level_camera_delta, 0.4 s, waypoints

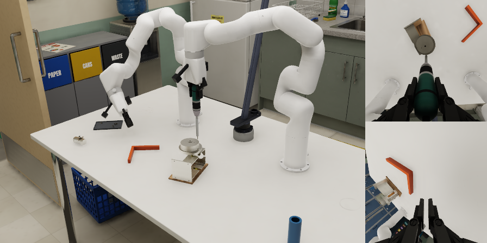R -307 863 1881, 40 76 -51, -11 59 80, 8. L 26 614 1603, 0 100 0, -61 0 79, 33. Camera 953, -2 42 91, 100 5 0

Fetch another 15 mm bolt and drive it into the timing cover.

R439516575548572483501 L500499500500500500467
